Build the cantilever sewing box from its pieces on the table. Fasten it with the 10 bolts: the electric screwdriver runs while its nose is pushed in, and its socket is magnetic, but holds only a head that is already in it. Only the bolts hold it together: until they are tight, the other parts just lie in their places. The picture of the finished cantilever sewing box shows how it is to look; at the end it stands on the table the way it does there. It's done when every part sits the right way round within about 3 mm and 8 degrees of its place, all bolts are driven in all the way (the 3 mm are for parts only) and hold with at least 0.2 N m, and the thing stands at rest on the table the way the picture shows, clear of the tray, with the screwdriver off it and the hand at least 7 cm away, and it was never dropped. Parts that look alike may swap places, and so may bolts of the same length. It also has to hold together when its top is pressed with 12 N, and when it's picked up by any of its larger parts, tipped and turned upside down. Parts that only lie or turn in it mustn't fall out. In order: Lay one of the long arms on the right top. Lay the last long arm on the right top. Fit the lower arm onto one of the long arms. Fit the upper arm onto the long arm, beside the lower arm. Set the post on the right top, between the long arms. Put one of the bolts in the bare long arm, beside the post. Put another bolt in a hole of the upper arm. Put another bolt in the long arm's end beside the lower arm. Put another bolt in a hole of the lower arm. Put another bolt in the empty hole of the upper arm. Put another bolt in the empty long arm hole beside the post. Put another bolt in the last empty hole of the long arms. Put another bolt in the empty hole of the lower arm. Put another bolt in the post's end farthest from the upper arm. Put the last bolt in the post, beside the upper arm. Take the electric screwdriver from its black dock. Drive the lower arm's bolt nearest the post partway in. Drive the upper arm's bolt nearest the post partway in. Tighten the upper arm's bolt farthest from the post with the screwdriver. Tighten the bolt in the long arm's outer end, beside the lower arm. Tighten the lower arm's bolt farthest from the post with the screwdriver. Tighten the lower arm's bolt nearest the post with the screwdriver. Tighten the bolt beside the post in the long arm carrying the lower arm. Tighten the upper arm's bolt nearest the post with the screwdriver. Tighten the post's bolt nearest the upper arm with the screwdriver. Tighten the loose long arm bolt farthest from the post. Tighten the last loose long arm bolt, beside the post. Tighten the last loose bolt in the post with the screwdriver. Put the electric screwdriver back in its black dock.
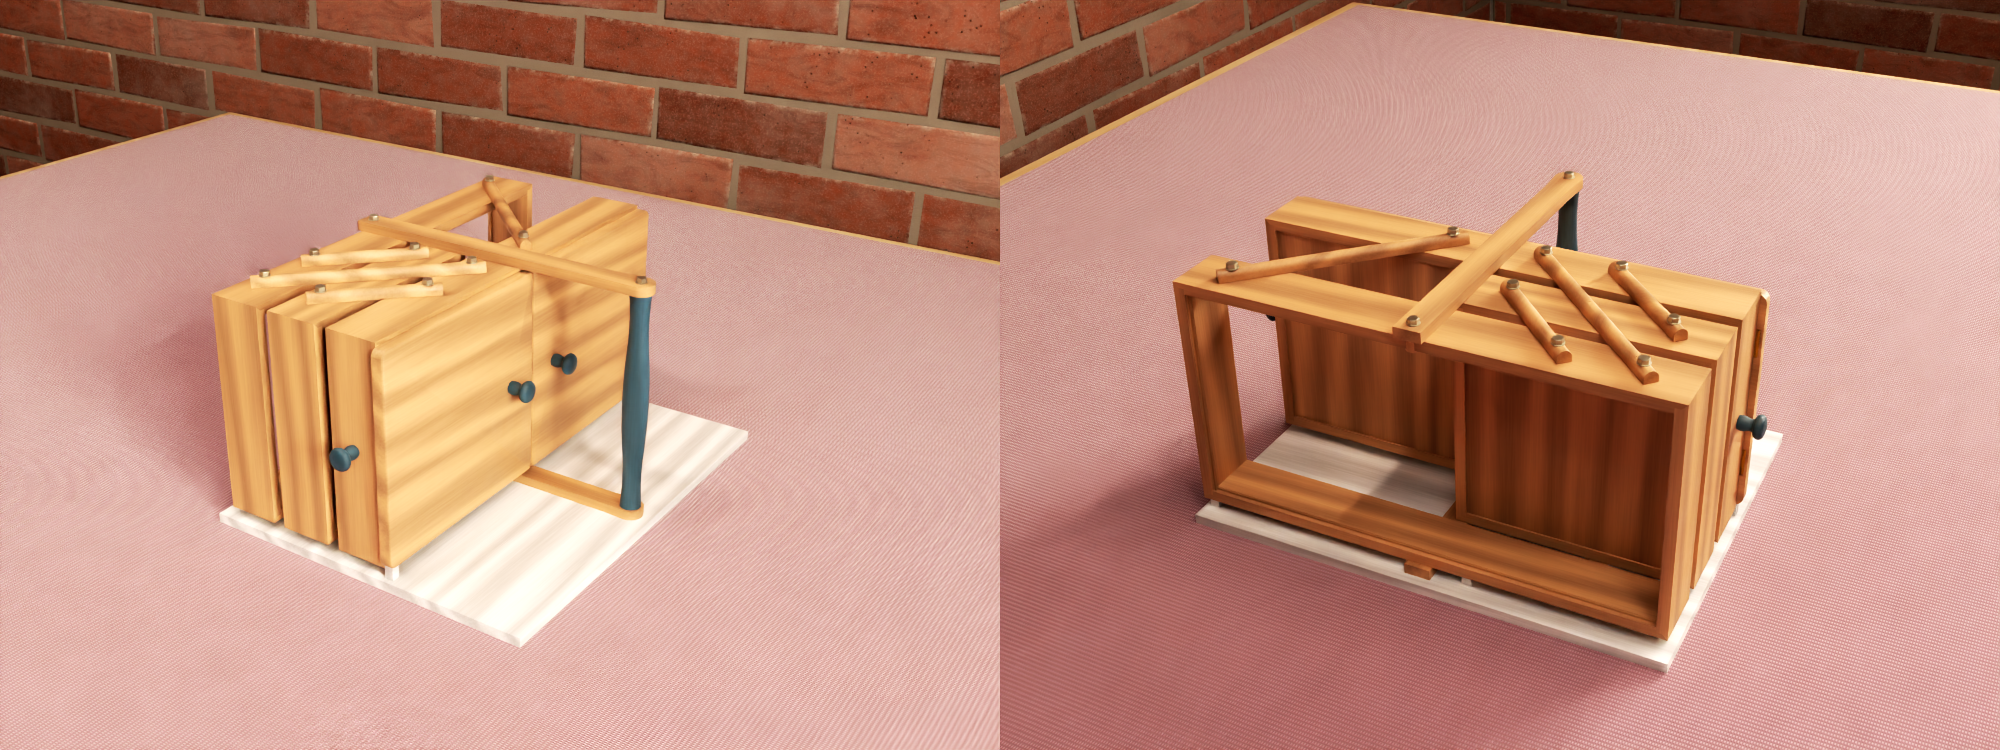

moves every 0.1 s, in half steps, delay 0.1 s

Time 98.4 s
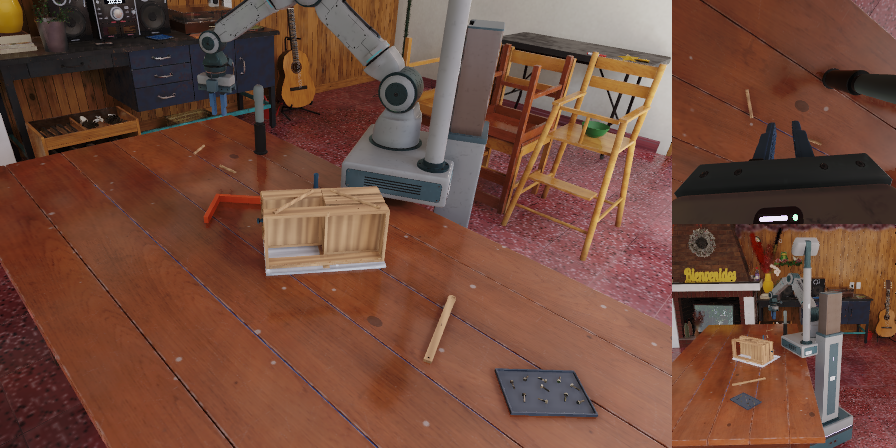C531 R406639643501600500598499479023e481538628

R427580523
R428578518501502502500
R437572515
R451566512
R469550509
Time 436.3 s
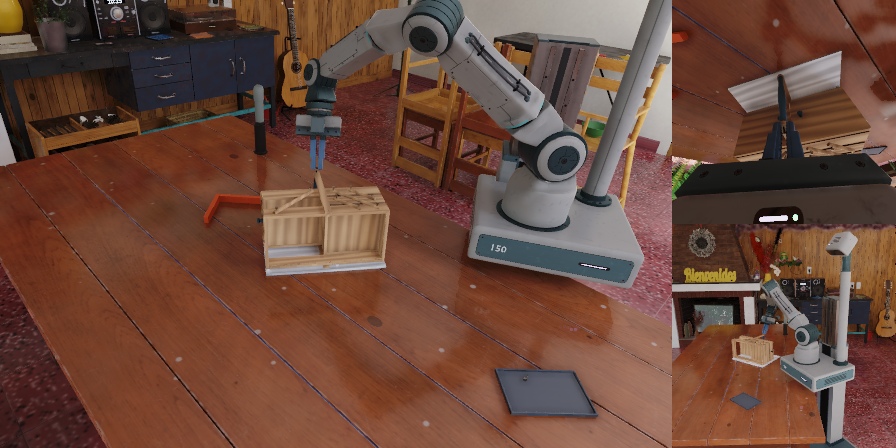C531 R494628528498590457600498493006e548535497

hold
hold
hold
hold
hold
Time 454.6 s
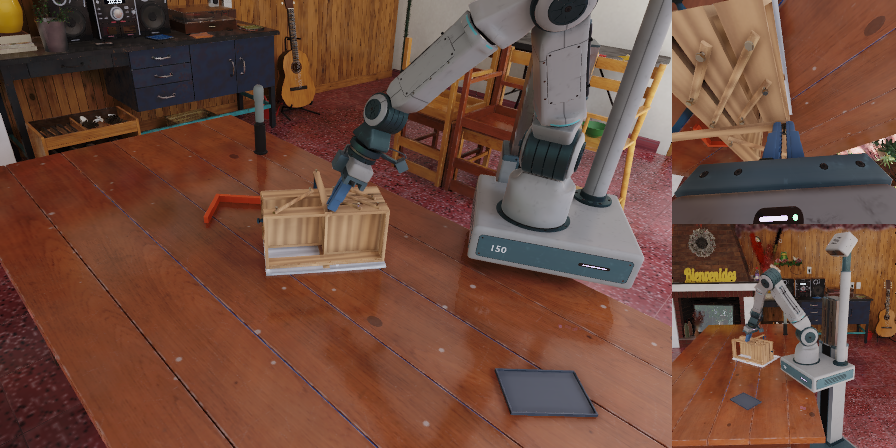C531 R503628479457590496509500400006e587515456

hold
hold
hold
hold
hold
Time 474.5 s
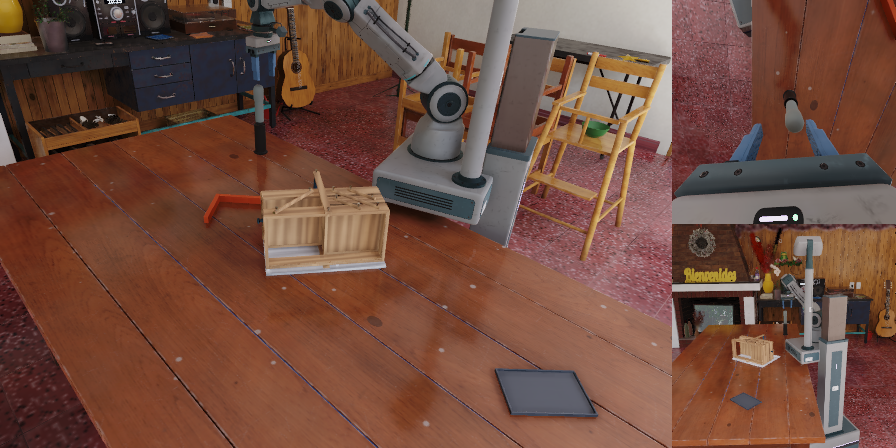C531 R444604649500600501440501420062e506536587

R492502496
hold
hold
hold
R500500500
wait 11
R500506500
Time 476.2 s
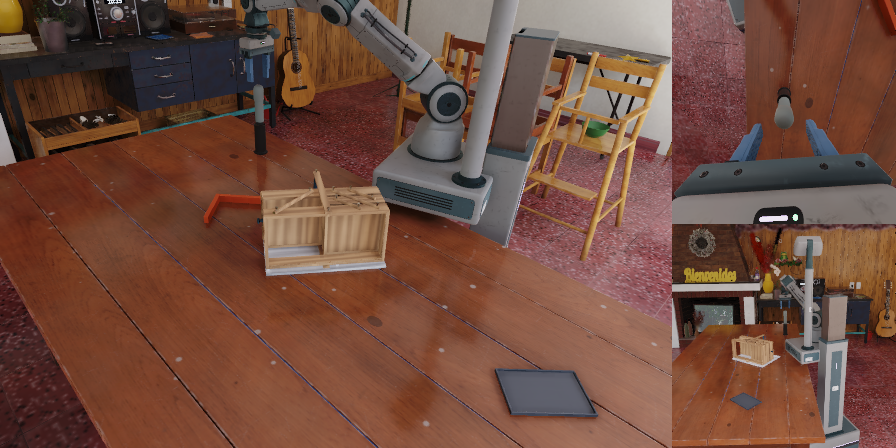C531 R442605648500600501440500420062e505537587

R498516501
R498532501
R498546501e488520496
R501558502500498500488
R501564502
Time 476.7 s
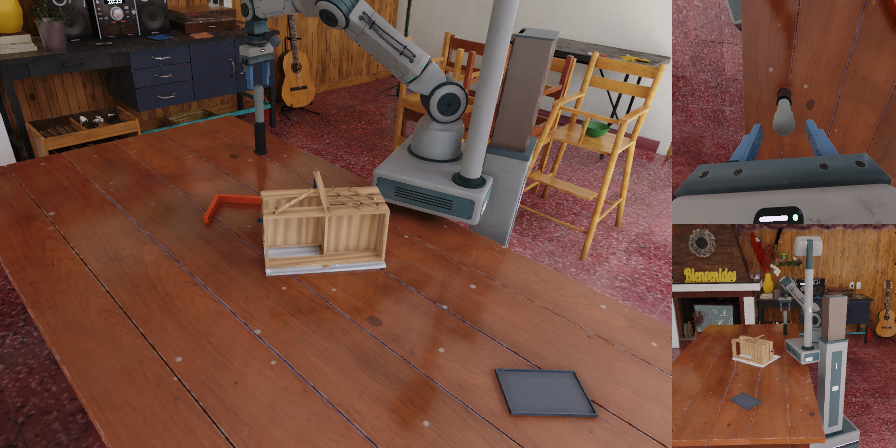C531 R442614649500600501441501420050e503540587

R501562502500500500500
R501554502
R500542500
R502530499
R500518500
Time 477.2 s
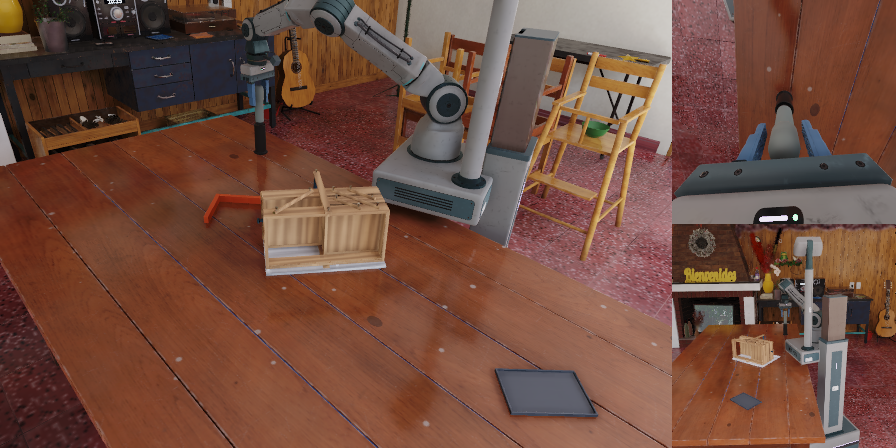C531 R442627649500600501441501419050e501544587

R500508500
hold
R500500500500500500460
R500498500500500500460
R501500502500500500466
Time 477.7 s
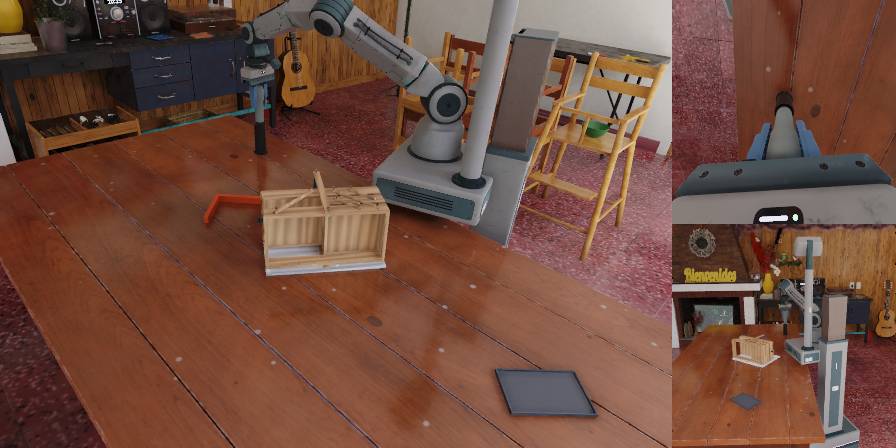C531 R442628649500600501441501419035e500544587

hold
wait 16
R500496500
R502482499
R503458501e506486493
R503422501
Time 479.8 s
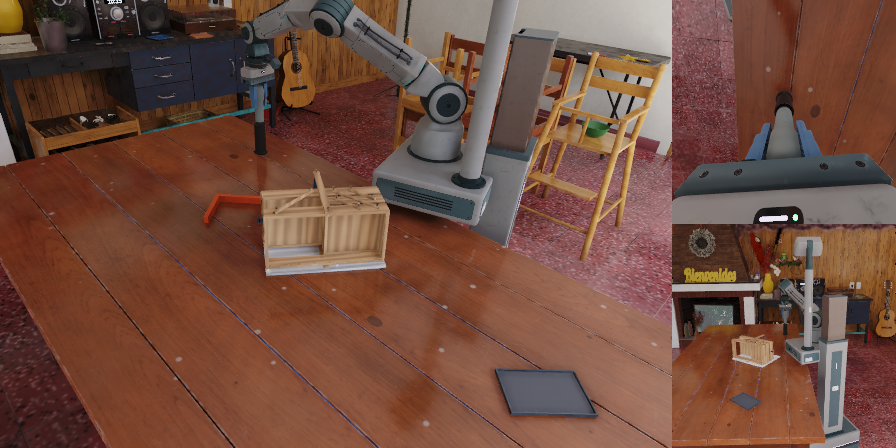C531 R442626649500600501441501420035e501543587

R503398501
R502384499
R504384494e524470502
R511392477
R519408453
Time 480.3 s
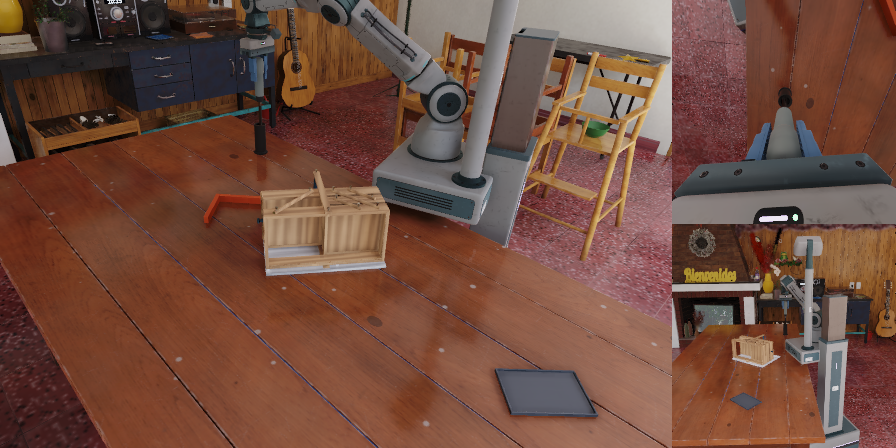C531 R443600648500600501441501420035e508534586

R534436425
R545464409
R550484400e566446424
R552490399
R554492399
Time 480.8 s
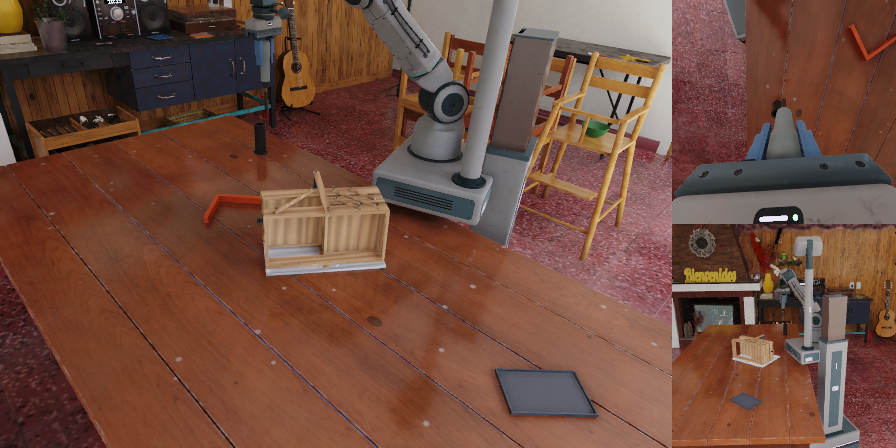C531 R453588628499600501441500420035e523520570

R553492397e578458445
R551494396
R548496395
R550494398
R552490399e583470482
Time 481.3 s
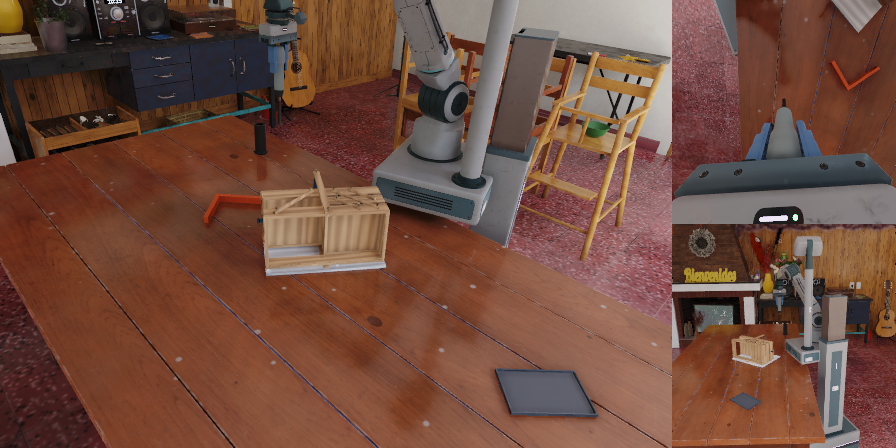C531 R466587601500600501441501419035e544510559

R550492400
R552494398
R549494396
R550492394e568482511
R552492393
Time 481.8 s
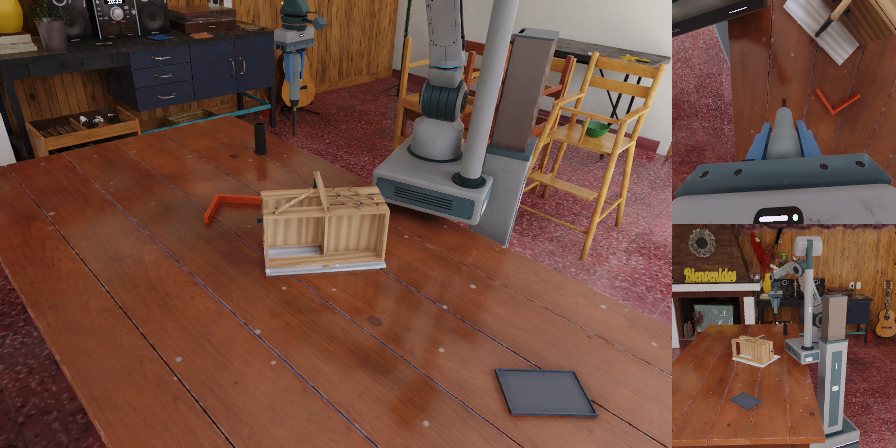C531 R479586575499600501441500420035e564504560

R554492392
R553492395e548492514
R551490396
R551490396
R553490397
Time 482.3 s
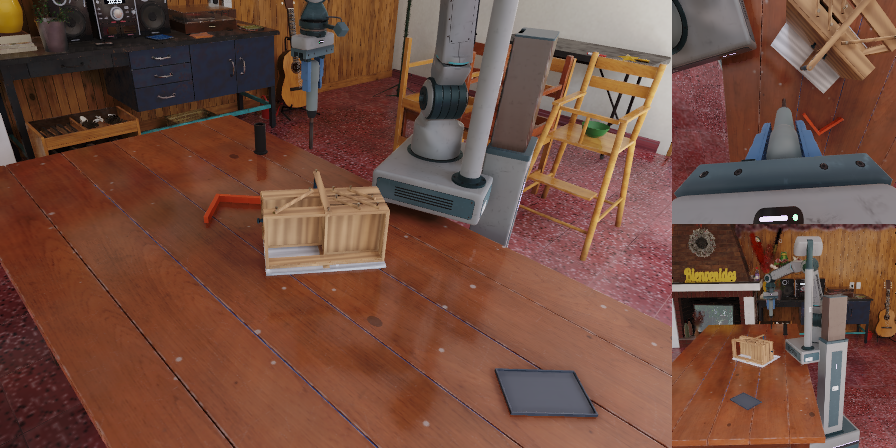C531 R492584549500600501441500420035e577502562

R555490396
R555488394
R553488397e532510471
R551488402e521506488
R551490407e507500502
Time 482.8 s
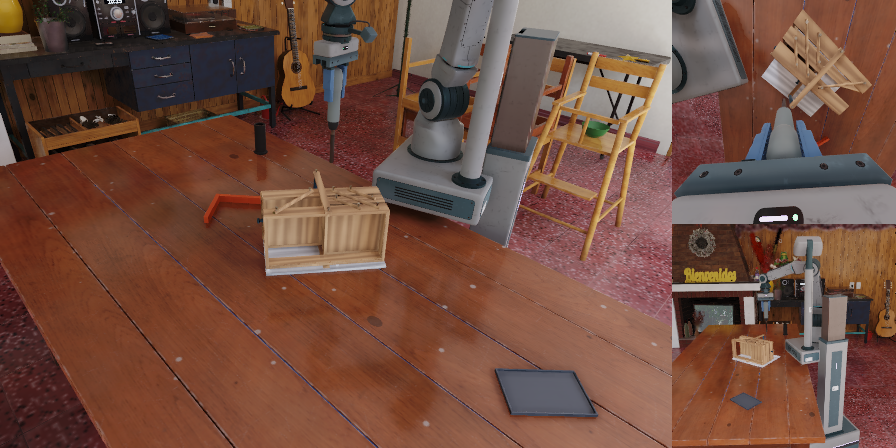C531 R505582522500600501441500420035e586504555

R545494415e495496508
R533500439e489496506
R516502464
R508502486
hold
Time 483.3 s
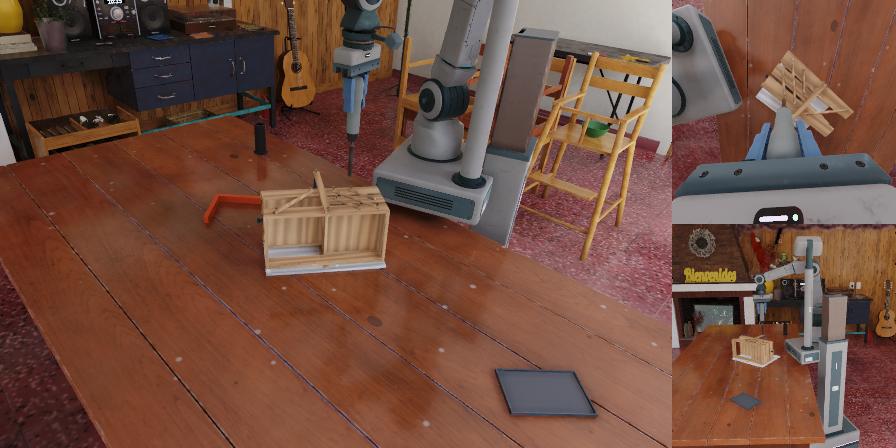C531 R514582506500600501441500420035e585504554

hold
hold
hold
R500498500
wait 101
Re491498510
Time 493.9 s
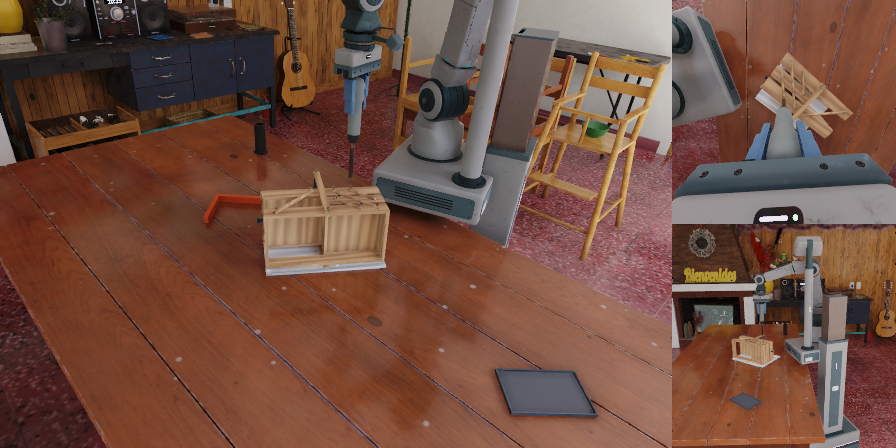C531 R514582506500600501441500419035e585504555

Re479492525
Re472490534
Re470490535
Re473494531
Re477494525
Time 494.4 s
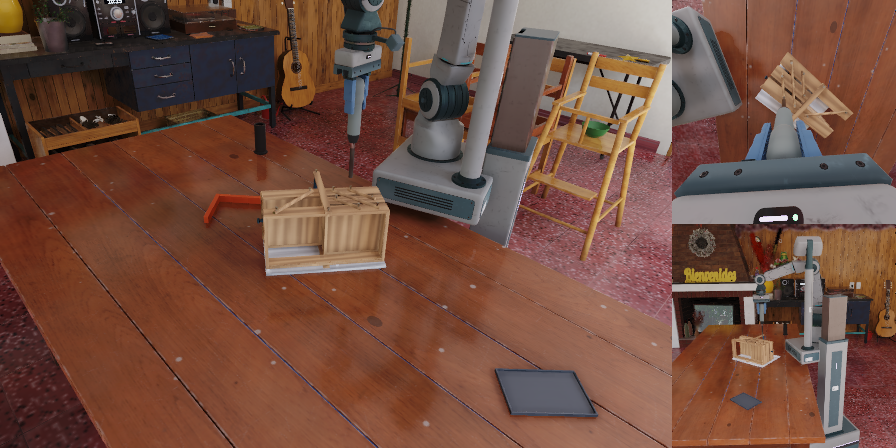C531 R514582506500600501441500420035e579502562

Re482496520
R500496500
hold
hold
hold
hold
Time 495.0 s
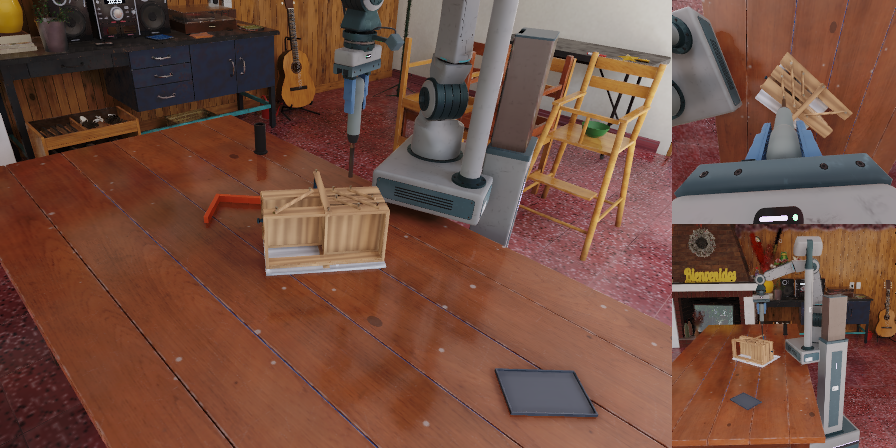C531 R514582506500600501441500419035e577502564

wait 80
R503500501500486500500
R504506500500444500500
R504512499500404500500
R502516499500386500500
R502516499500382500500
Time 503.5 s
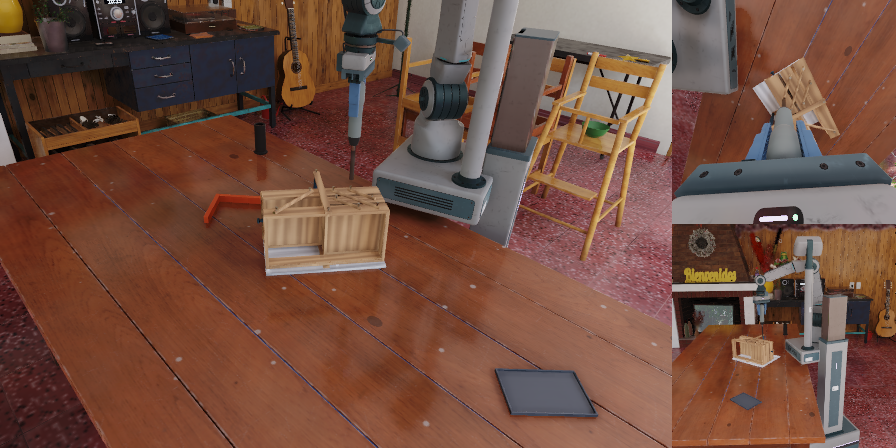C531 R514584505499600500492500400035e576502564

R502512499500382500500
R500508500500382500500
R500506500500382500500e499502496
R500504500500394500500
R502502499500436500500
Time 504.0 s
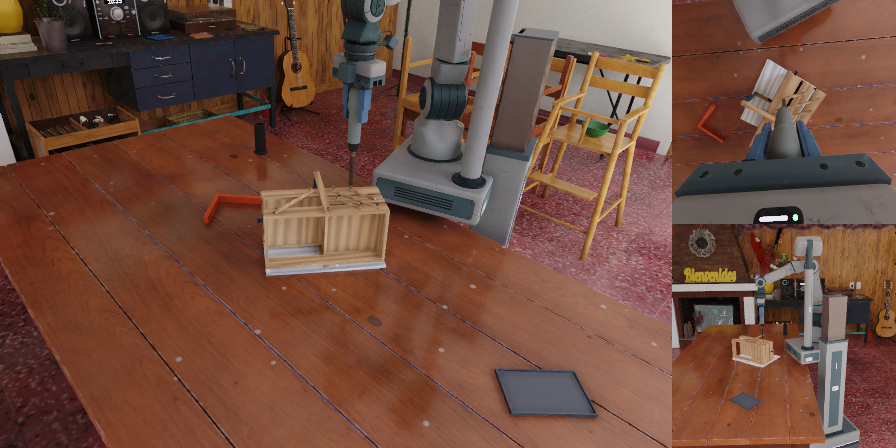C531 R515587505499600500580500441035e575502564

R500500500500490500500
R500500500500552500500
R500500500500596500500
R500500500500616500500
R500500500500618500500e509502490
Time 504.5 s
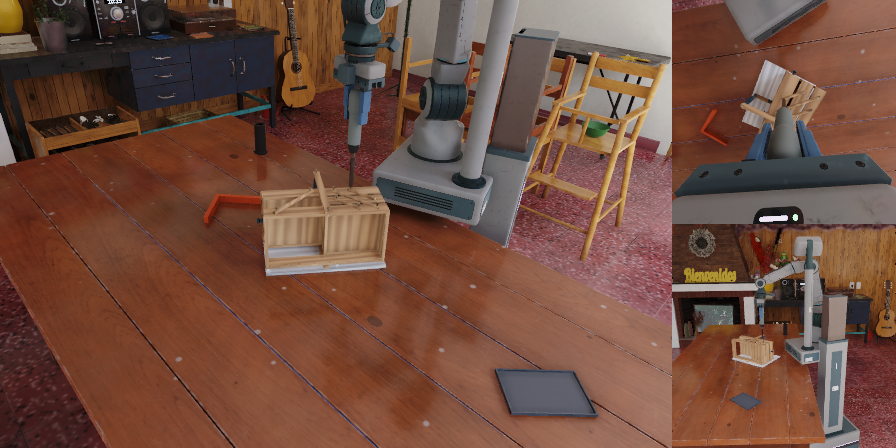C531 R514588505499600500546500411035e575502564

R500500500500618500500
R503500501500618500500
R501500502500620500500
R501500502500606500500e510500492
R500498500498564501500
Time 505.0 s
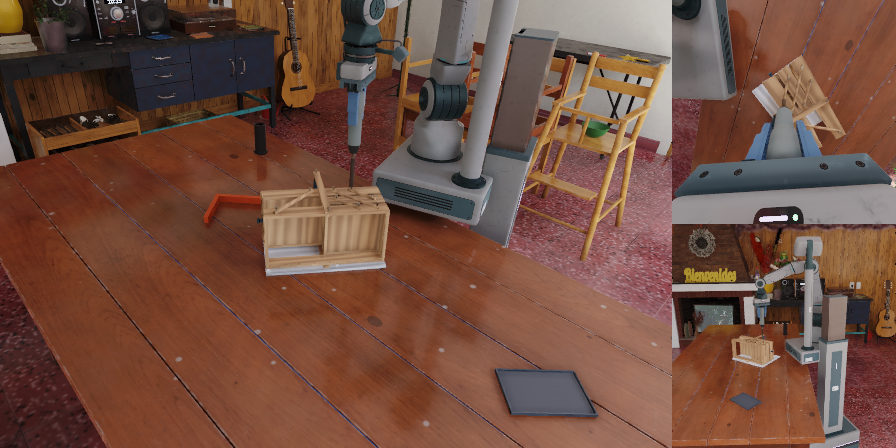C531 R514588505500600501449501414035e577503561

hold
hold
R500498500
hold
hold
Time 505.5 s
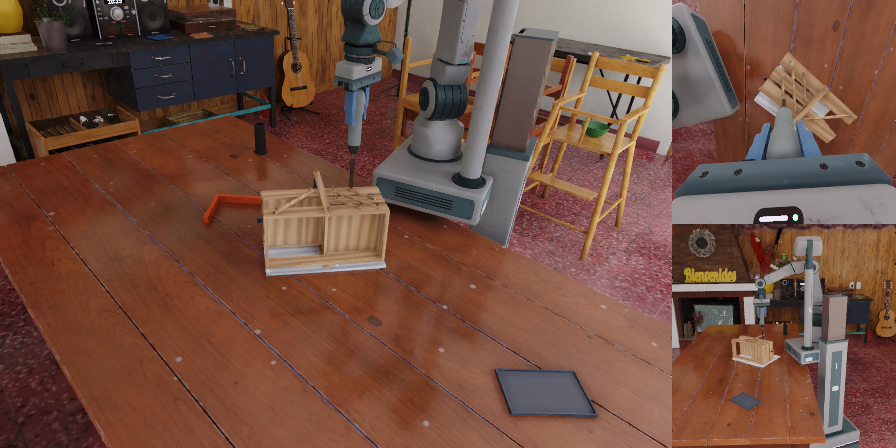C531 R515588506500600501441500419035e577502562

R500502500
R500506500
R500508500
R500510500
hold
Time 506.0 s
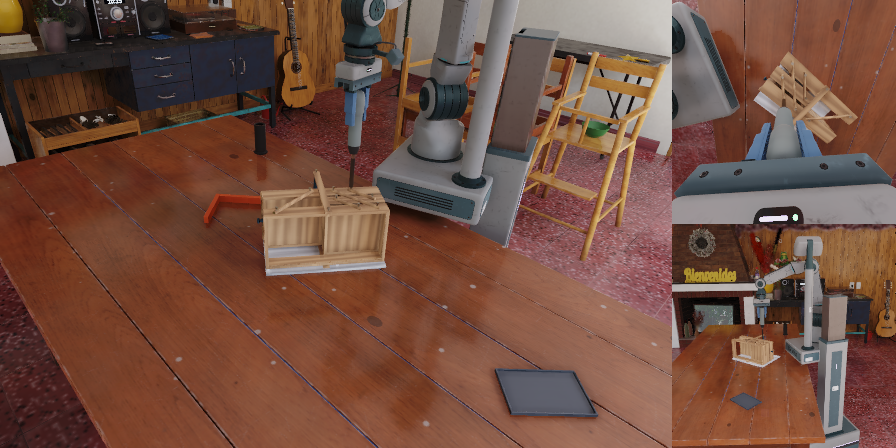C531 R515589506500600500441500419035e577502561

hold
R499506498
hold
hold
hold
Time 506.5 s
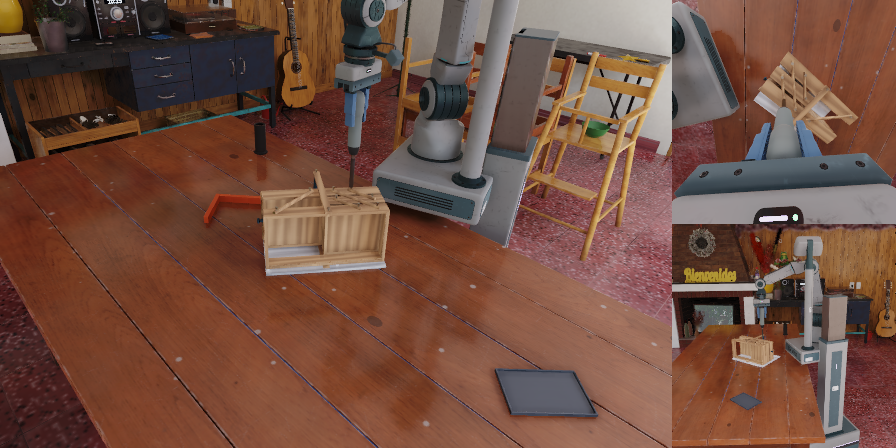C531 R515589506500600501441500419035e577503561

hold
hold
hold
hold
hold
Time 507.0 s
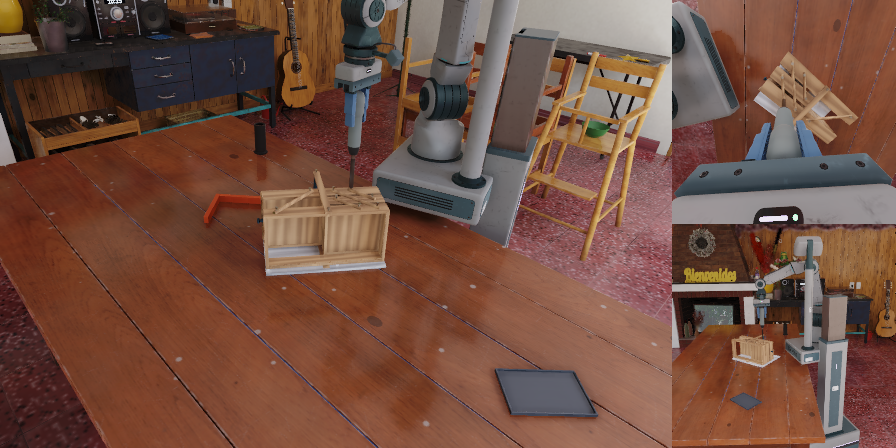C531 R515589506500600501441500419035e577503561

hold
hold
hold
hold
hold
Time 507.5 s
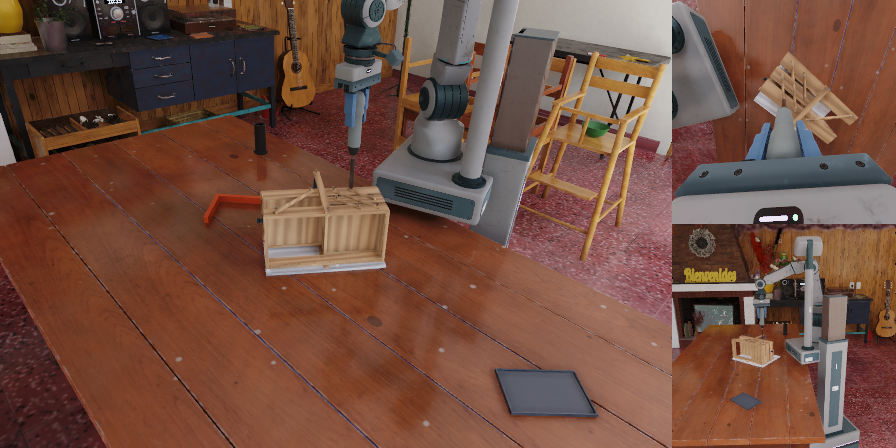C531 R515589506500600501441500419035e577503561

hold
hold
hold
hold
hold
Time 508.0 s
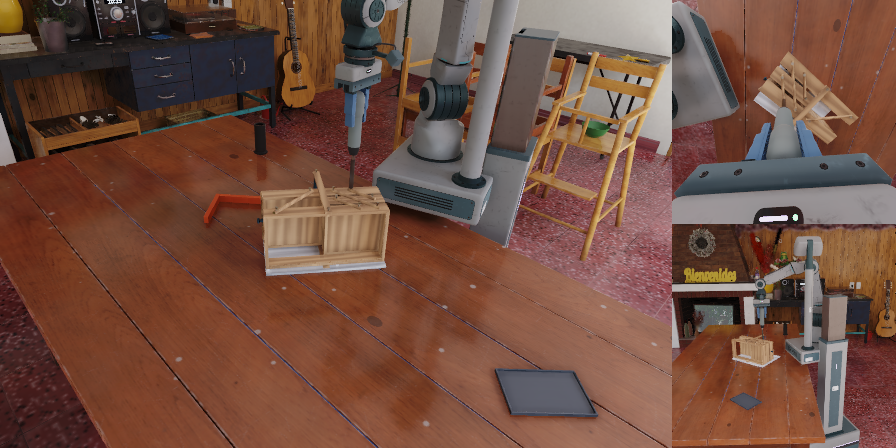C531 R515589506500600501441500419035e577503561

hold
hold
hold
hold
hold
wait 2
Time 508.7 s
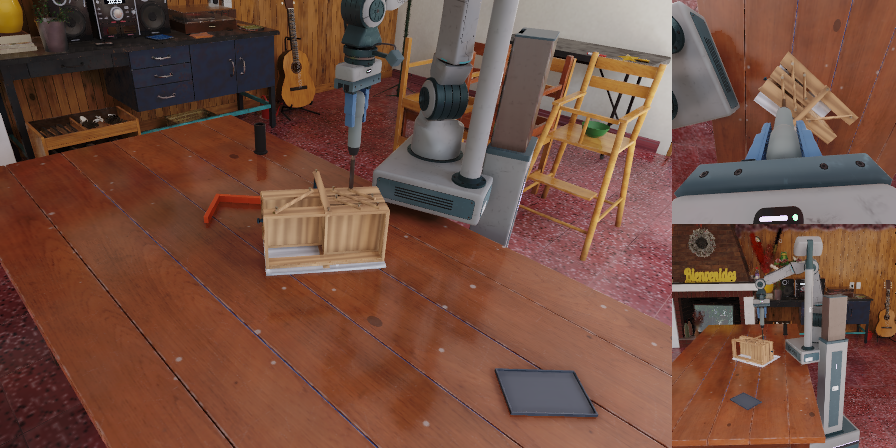C531 R515589506500600501441500419035e577503561

hold
hold
hold
hold
hold
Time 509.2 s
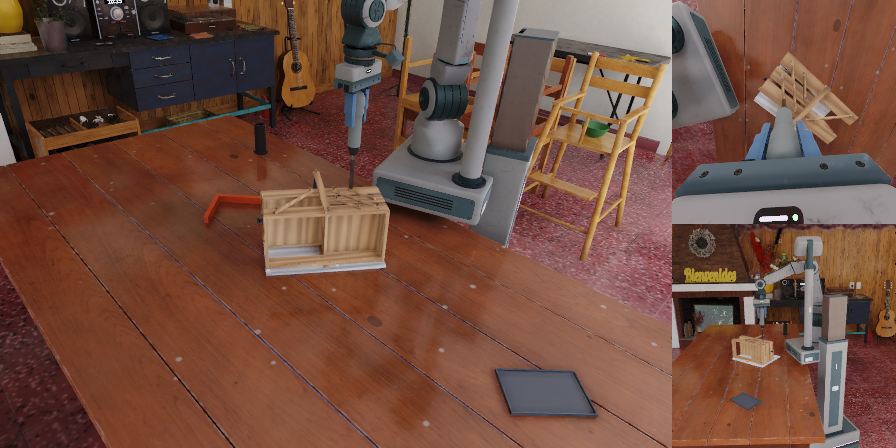C531 R515589506500600501441500419035e577503561

hold
hold
hold
hold
hold
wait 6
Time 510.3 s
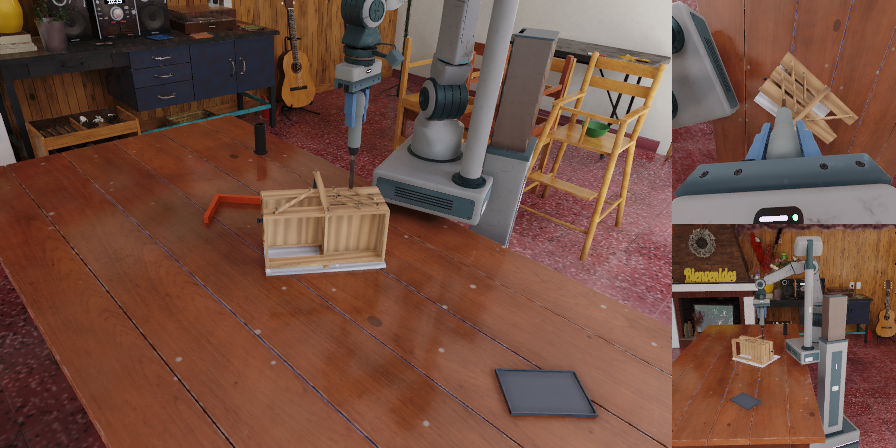C531 R515589506500600501441500419035e577503561

R500490500
R500462500
R500444500
R501446502
R495468493
R483488478
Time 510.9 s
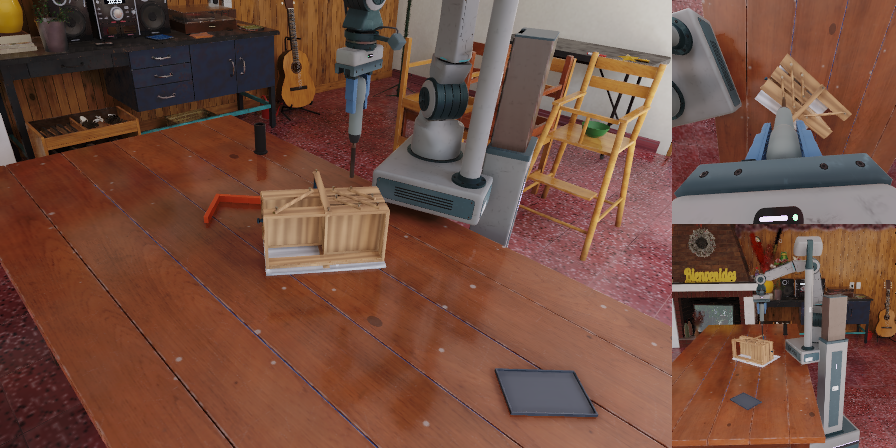C531 R515580506500600500441500419035e577502565

R470504464
R459512453e499528406
R457514454
R470510464
R484504480e486510475
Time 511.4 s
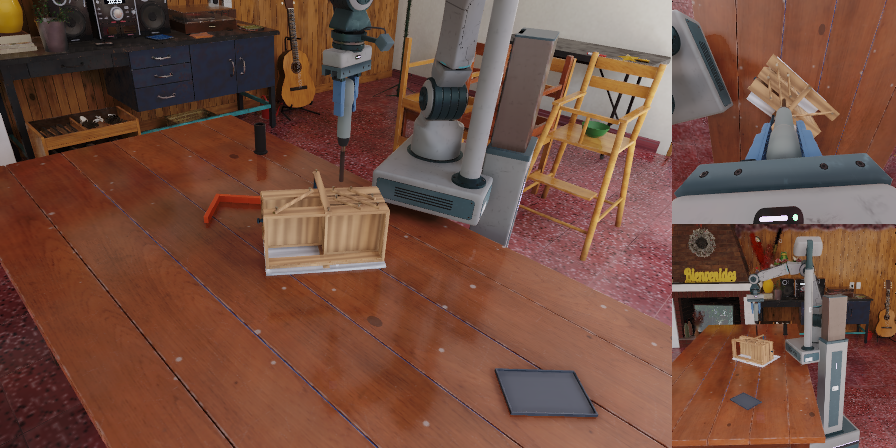C531 R506582496500600500441500419035e576508546

hold
hold
R500498500
hold
hold
hold
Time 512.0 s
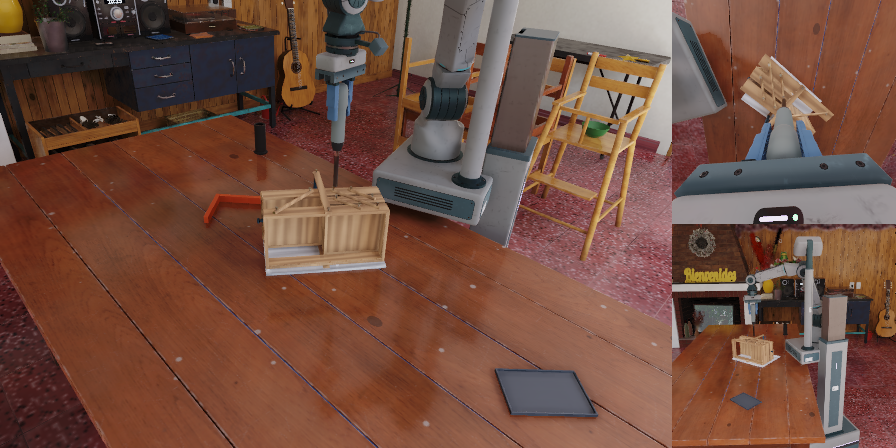C531 R505582494499600500441500419035e575508546

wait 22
R503500501500484500500
R506504498500440500500
R507510497500402500500
R506516498500384500500
R502516499500382500500
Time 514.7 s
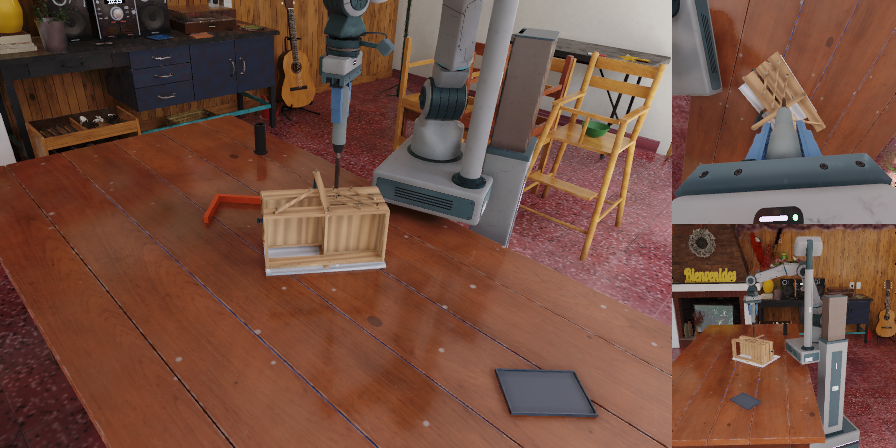C531 R506584493499600500484500401035e573507548

R500512500500382500500e489498506
R500508500500382500500
R503506501500380500500
R501504502500398500500
R501500502500442500500
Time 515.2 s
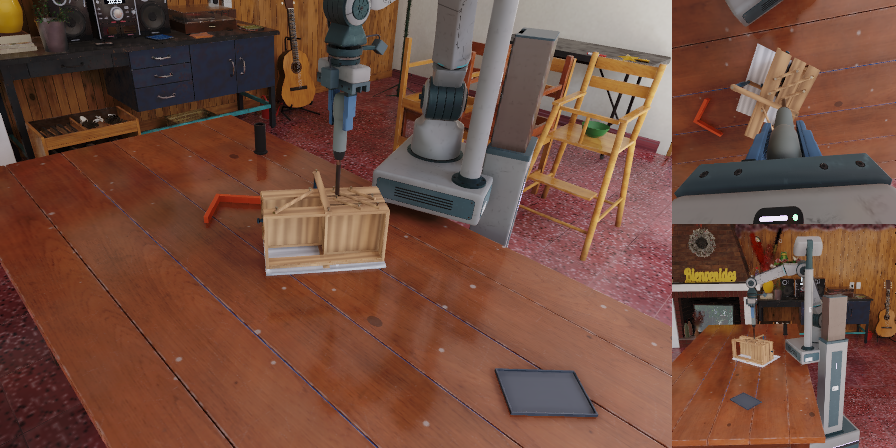C531 R506587493500600500577500436035e569506551

R502500499500498500500
R502500499500558500500
R501500502500598500500e513504484
R500498500500616500500
R502498499500618500500
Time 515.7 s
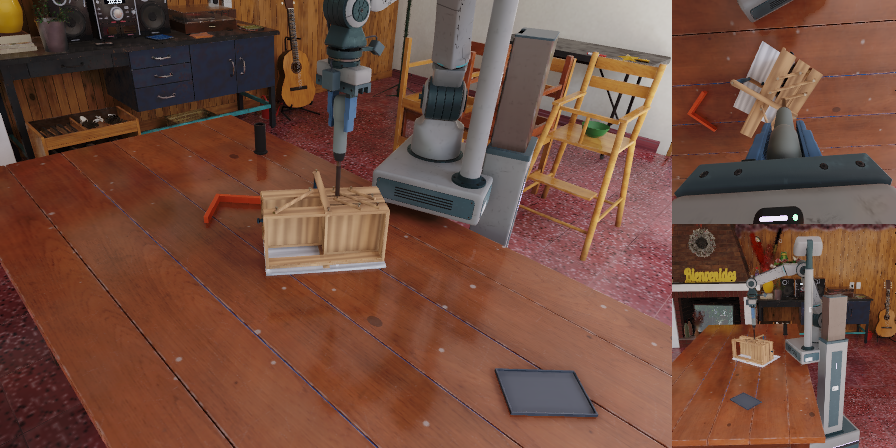C531 R506588493500600500554500416035e571507549

R500500500500618500500
R499500503500618500500e516506481
R499500503500618500500e513506484
R500500500500602500500e506502493
R500500500500560500500
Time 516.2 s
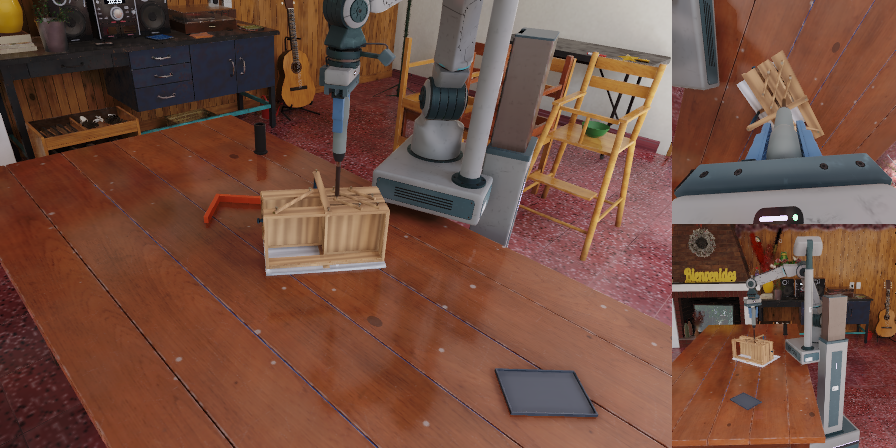C531 R506588493499600500455500411035e574508546

hold
hold
hold
hold
hold
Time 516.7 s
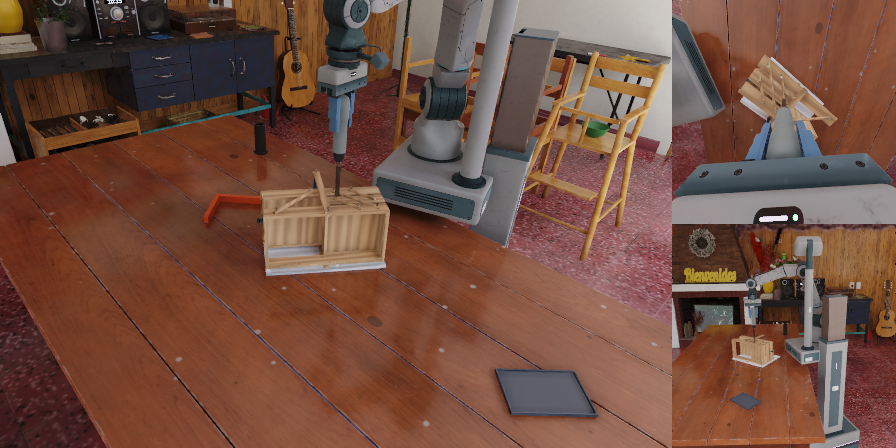C531 R506588493500600500441500419035e574508546

R501504502
R501506502
R501510502
R501510502
hold
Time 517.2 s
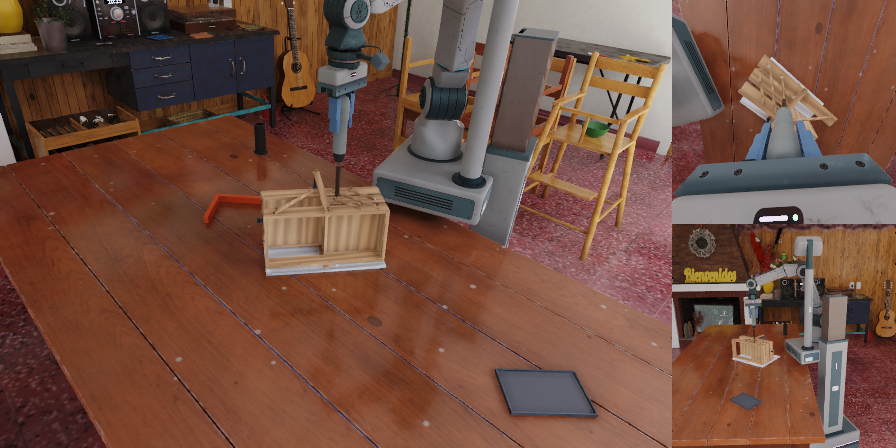C531 R506589494499600500441500419035e574508546

hold
R500506500
hold
hold
hold
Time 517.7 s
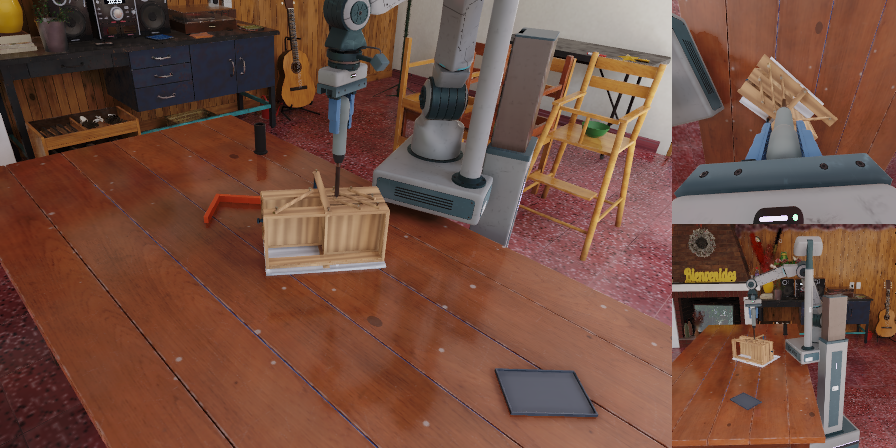C531 R506589494499600500441500419035e574508546

hold
hold
hold
hold
hold
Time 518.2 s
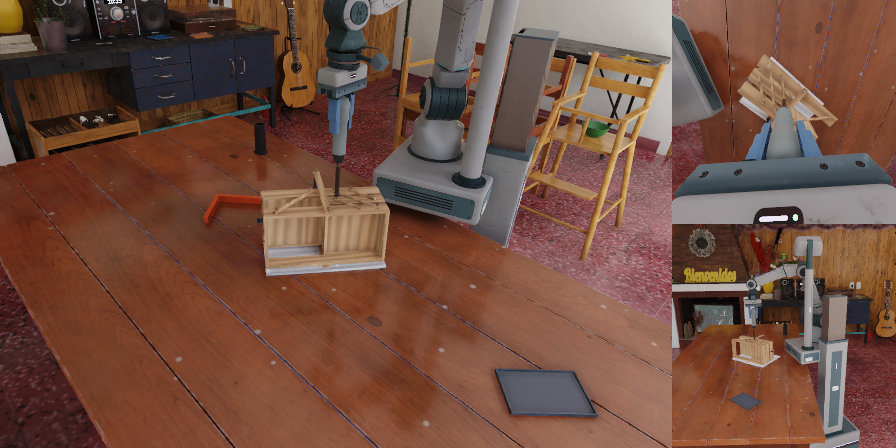C531 R506589494499600500441500419035e574508546

hold
hold
hold
hold
hold
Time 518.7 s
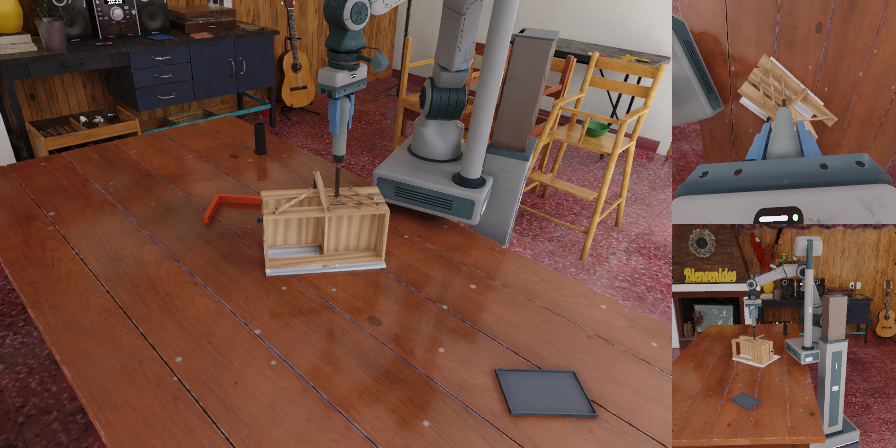C531 R506589494499600500441500419035e574508546

hold
hold
hold
hold
hold
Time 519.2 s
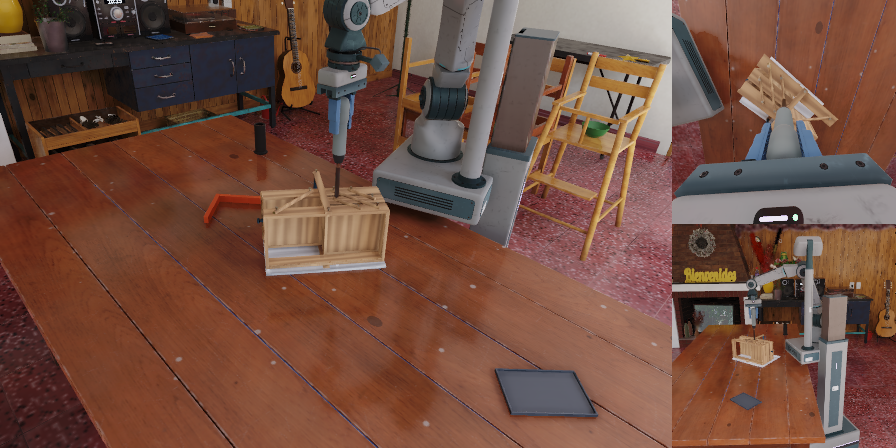C531 R506589494499600500441500419035e574508546

hold
hold
hold
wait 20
R501484502
R500454500
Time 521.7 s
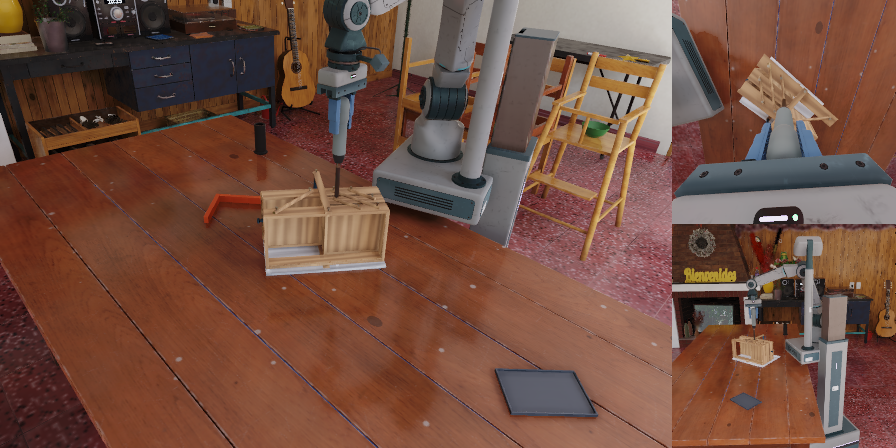C531 R506589494499600500441500419035e574508546

R501442502
R501452502
R512476491
R527494479
R544506469
